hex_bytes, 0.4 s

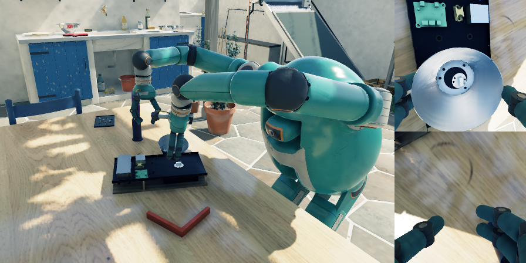R -198 457 1176, 2 100 -3, -98 3 18, 36, tips 0 -27 146, 12 26 147, -12 26 147. L -71 443 930, -18 91 37, -3 -38 92, 89, tips 0 55 145, 12 -51 147, -12 -51 147. Base. Camera 590, 1 39 92, 100 -1 0

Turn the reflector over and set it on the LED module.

7D083E8117C97CF80AB798008008008008008008008008006FA9209ECA3C5BEBFB68D800800800800800800800800800800800800
